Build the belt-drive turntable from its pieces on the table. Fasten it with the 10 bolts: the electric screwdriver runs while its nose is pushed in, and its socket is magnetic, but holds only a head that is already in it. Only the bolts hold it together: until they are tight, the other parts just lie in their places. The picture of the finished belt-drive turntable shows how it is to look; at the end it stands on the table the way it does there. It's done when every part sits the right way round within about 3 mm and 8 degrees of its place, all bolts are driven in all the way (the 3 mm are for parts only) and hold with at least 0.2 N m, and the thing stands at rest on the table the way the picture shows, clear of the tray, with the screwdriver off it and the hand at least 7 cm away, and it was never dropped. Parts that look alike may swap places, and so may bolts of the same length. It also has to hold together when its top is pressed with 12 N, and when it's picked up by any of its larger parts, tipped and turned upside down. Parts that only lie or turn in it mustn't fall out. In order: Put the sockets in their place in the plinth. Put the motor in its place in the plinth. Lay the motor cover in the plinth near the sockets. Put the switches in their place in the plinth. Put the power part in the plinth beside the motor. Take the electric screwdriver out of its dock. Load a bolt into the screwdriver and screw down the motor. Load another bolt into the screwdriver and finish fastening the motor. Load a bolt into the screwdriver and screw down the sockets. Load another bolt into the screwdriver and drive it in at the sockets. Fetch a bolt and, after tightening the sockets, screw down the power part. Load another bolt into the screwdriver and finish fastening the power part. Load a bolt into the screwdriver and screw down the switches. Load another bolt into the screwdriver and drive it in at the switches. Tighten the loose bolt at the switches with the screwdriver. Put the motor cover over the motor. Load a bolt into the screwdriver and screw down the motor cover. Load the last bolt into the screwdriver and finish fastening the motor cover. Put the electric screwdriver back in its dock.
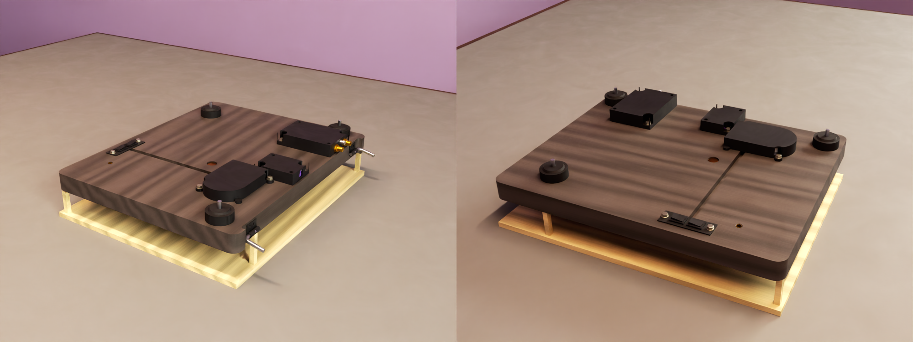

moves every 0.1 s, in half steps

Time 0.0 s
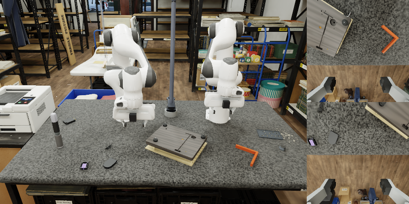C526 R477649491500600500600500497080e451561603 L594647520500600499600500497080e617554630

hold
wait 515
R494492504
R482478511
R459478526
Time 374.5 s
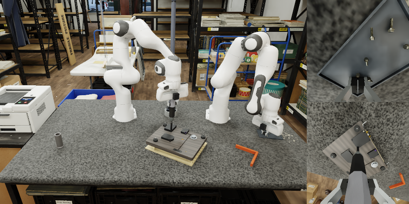C526 R530655562501600499592500540032e458556646 L690717575500600500554500416002e658566601

R500504498 L498468500
R500506500 L500464500
R500508502 L500472502
R500510500 L500484502
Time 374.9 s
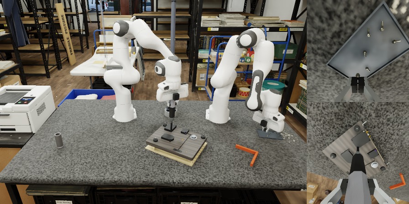C526 R530656562501600499592500540032e458556646 L689711575500600500554500416002e651562606

R500510500
hold
R500508502
hold
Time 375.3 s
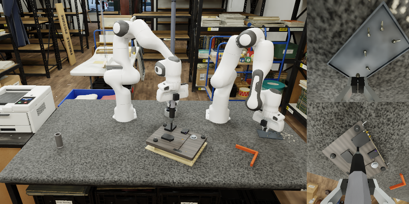C526 R530656562500600499592500540032e459556645 L689711575500600500554500416002e651561607

hold
hold
hold
hold
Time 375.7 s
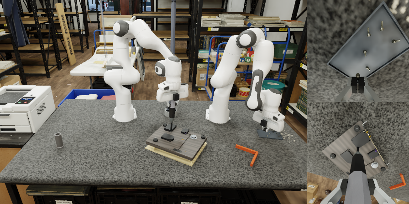C526 R530657563500600499592500540032e459556645 L689711575500600500554500416002e651562607

hold
R500508500
hold
hold
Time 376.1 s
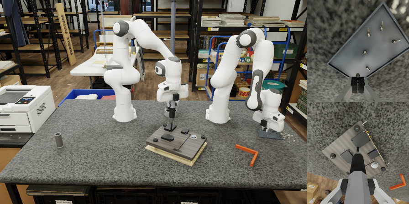C526 R530657562500600499592500540032e459556645 L689711575500600500554500416002e651562607

hold
hold
R498508500
hold
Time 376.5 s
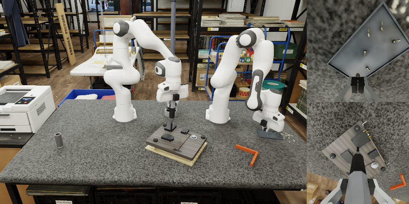C526 R530657562501600499592500540032e459556645 L689711575500600500554500416002e651562607

hold
R500506502
hold
R500508502
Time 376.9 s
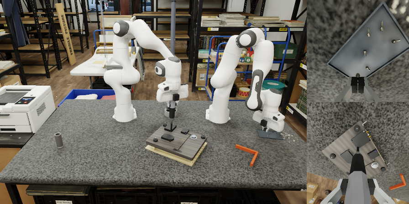C526 R530657563501600499592500540032e459556645 L689711575500600500554500416002e651562607

hold
hold
hold
hold
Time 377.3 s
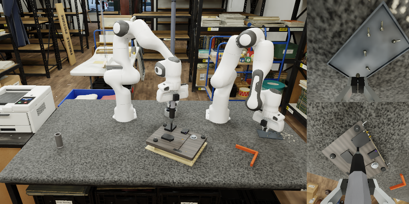C526 R530657563501600498592500540032e459556645 L689711575500600500554500416002e651562607

R500506500
hold
R498508500
hold
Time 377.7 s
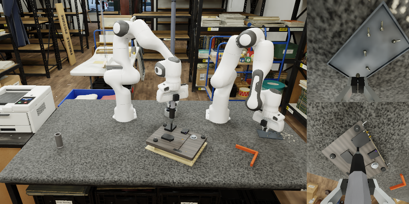C526 R530657562501600499592500540032e459556645 L689711575500600500554500416002e651562607

hold
hold
hold
hold
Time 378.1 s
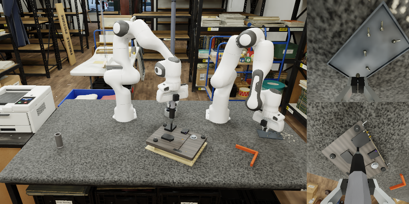C526 R530657563501600499592500540032e459556645 L689711575500600500554500416002e651562607

hold
hold
hold
hold
